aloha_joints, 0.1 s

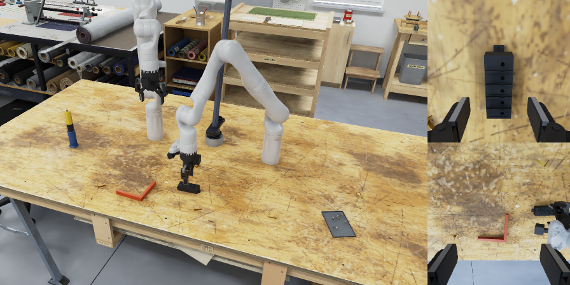R joints 10 4 -17 88 1 88 152, 364 -178 387, 0 0 -100, 0 100 0, 85. L joints 51 40 19 97 -18 46 63, 438 20 77, 0 0 -100, -100 -4 0, 62. Camera 1671 512 1078, -81 -25 -53, -31 95 3
[0.898, 0.705, 0.338, 1.685, -0.307, 0.803, 1.106, 0.73, 0.179, 0.072, -0.305, 1.536, 0.022, 1.537, 2.657, 1.00]

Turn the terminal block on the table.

[0.898, 0.743, 0.342, 1.699, -0.339, 0.757, 1.134, 0.73, 0.179, 0.072, -0.305, 1.536, 0.021, 1.537, 2.657, 1.00]
